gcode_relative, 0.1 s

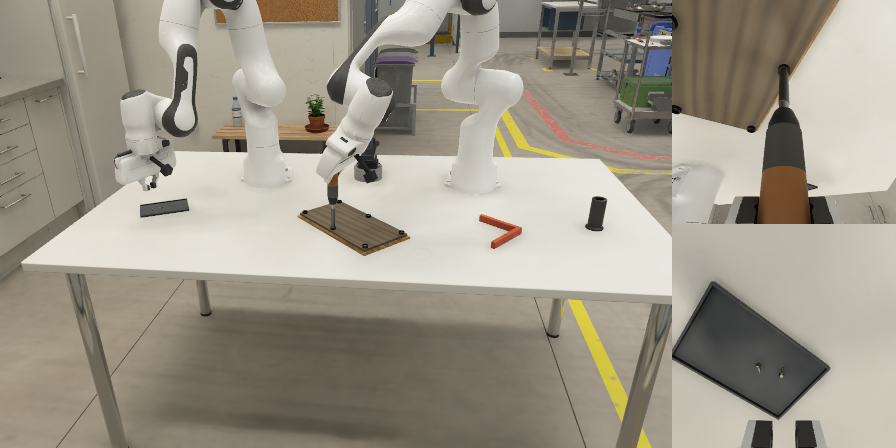R 361 -643 850, 1 0 -100, 90 -44 1, 14. L 464 -56 934, -16 -45 -88, 94 -33 1, 30. Camera 1842 161 1439, -90 -14 -42, -14 99 -3

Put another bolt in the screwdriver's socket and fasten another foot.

T1 G91 G1 X0.4 Y0.4 Z-5.1 A1.1 B-0.8 C-3.7 S13.6
T2 G91 G1 X0.0 Y0.0 Z0.0 A0.0 B0.0 C0.0 S0.0
